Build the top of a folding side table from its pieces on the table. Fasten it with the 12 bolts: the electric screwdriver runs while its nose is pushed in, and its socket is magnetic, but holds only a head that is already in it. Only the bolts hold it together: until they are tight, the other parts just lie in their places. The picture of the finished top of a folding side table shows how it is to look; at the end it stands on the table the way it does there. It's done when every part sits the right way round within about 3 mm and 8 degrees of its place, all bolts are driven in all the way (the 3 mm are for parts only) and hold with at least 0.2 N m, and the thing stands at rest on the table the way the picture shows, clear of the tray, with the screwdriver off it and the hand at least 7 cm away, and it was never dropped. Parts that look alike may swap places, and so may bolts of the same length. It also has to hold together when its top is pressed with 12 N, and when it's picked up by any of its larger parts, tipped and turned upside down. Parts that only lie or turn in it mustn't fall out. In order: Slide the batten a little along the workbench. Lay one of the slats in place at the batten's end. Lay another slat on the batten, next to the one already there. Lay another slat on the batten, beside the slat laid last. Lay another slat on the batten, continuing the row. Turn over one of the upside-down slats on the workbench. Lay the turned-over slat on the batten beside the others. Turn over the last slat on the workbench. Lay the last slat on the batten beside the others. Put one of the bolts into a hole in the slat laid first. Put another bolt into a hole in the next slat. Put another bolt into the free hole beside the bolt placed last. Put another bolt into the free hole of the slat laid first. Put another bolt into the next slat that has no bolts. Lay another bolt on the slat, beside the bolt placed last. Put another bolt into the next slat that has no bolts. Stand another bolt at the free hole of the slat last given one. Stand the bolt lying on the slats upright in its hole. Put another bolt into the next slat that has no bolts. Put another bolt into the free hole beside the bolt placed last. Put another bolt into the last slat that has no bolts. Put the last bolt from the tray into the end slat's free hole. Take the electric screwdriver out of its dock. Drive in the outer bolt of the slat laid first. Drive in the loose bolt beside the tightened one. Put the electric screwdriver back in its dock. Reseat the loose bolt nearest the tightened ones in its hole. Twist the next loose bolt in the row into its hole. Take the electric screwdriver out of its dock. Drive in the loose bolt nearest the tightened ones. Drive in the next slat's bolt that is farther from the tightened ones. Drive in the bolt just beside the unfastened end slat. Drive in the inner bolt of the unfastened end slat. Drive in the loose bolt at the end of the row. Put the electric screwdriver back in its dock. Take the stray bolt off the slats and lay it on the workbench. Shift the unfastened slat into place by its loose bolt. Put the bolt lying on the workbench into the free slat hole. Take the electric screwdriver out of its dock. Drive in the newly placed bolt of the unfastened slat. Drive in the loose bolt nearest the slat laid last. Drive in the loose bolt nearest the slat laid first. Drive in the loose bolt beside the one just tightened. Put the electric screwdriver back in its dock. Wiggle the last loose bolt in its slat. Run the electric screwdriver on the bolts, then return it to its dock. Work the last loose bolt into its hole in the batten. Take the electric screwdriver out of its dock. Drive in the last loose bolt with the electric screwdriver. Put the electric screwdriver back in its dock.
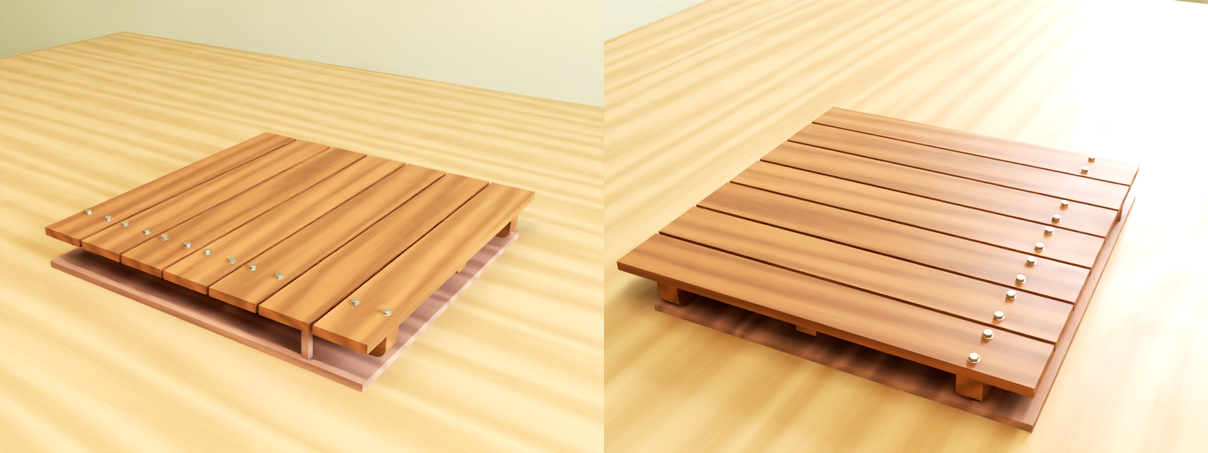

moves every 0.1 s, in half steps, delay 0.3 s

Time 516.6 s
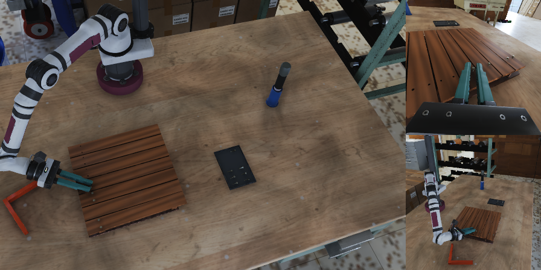C558 R441788376594530481481498402012

hold
hold
hold
hold
hold
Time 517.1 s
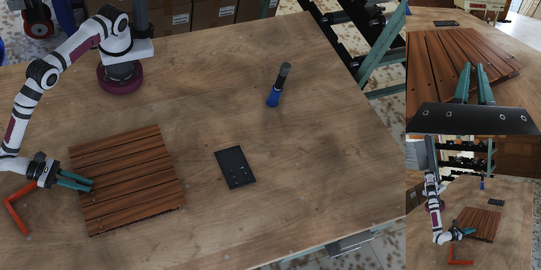C558 R441787376594530481481498402012

hold
hold
hold
hold
hold
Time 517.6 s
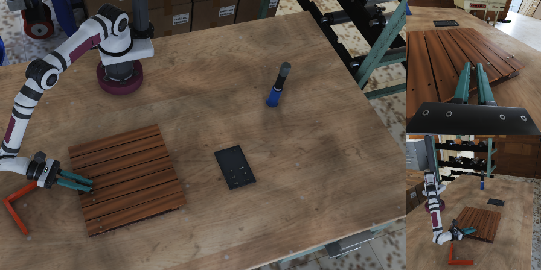C558 R441787376594530481481498402012

hold
hold
hold
hold
hold
